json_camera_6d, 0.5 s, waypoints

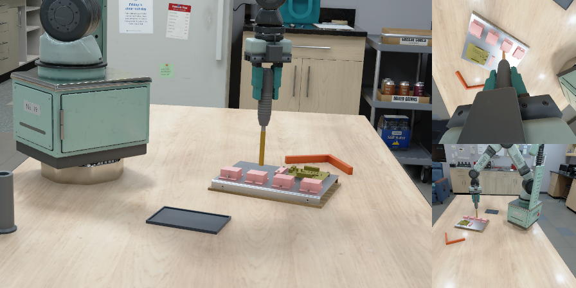R 111 -113 1616, -4 97 25, -95 3 -30, 31. Camera 502, 4 -97 -24
{"arm": {"position": [0.111, -0.113, 1.616], "rotation": [0.301, 0.251, -0.920, -0.953, 0.035, -0.302], "gripper": 0.031}}

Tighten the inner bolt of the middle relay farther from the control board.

{"arm": {"position": [0.109, -0.096, 1.623], "rotation": [0.303, 0.247, -0.921, -0.952, 0.033, -0.305], "gripper": 0.000}}
